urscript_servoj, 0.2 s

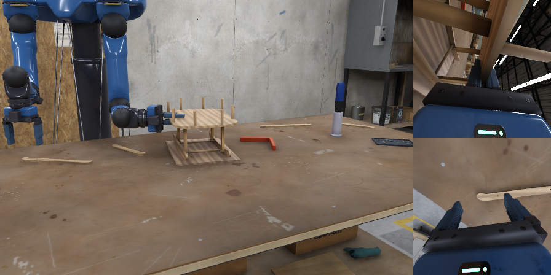R joints -27 34 80 0 -115 27, 558 33 68, 0 0 -100, 0 100 0, 94. L joints 20 2 98 -86 -70 -11, 428 566 131, -1 100 1, 0 -1 100, 11. Torso joints 568. Base. Camera 1684 775 406, -96 -9 -26, -9 100 0
servoj([-0.4791, 0.6002, 1.3983, -0.0001, -1.9985, 0.4791]) # right
rq_move(0) # right
servoj([0.3551, 0.0425, 1.7033, -1.5074, -1.2229, -0.1837]) # left
rq_move(224) # left
set_torso([0.568])
set_base([0.000, 0.000, 0.0000])

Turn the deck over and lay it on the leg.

servoj([-0.4793, 0.6013, 1.3958, -0.0002, -1.9977, 0.4792]) # right
servoj([0.3551, 0.0432, 1.6985, -1.5087, -1.2226, -0.1797]) # left
rq_move(162) # left
